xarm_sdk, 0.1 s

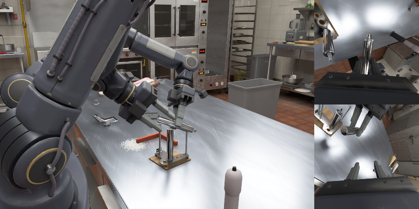R 411 -40 252, 74 -20 -64, 52 -43 74, 44. L 503 51 196, -45 -45 -77, 0 -86 51, 24. Base. Camera 68 -685 529, 42 86 -30, 90 -44 0
right.set_servo_cartesian([410.5, -40.0, 252.3, 131.1, -12.5, 64.6])
right.set_gripper_position(339)
left.set_servo_cartesian([502.9, 50.8, 195.9, 146.4, 22.8, -14.8])
left.set_gripper_position(184)
base.move(0.0, 0.0, 0.0)

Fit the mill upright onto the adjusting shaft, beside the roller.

right.set_servo_cartesian([408.5, -16.2, 249.8, 125.8, -6.5, 70.7])
left.set_servo_cartesian([503.1, 50.9, 197.2, 146.3, 22.8, -14.8])
left.set_gripper_position(2)
